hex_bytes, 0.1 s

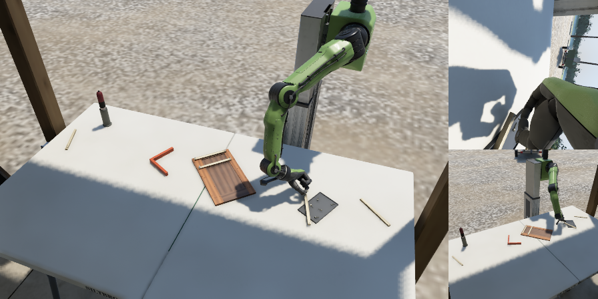R 343 1167 1085, 65 57 -50, 48 20 85, 0, tips 18 39 106, 20 51 108, 7 44 68, -10 41 60. Base. Camera 1197, -1 65 76, 100 1 0

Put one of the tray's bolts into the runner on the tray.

81280881880D827846FFF800800800800800800800800800800800800800800800
